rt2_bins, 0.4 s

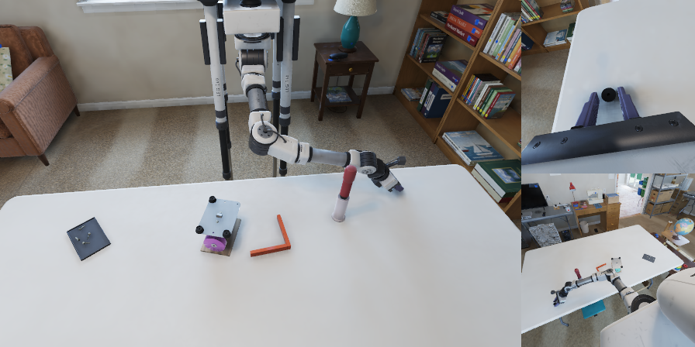R 625 514 19, -12 74 -67, 99 15 -1, 35. Base. Camera 1388 -73 851, -72 6 -69, 9 100 -1

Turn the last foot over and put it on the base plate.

0 128 128 126 128 128 128 175 128 128 128
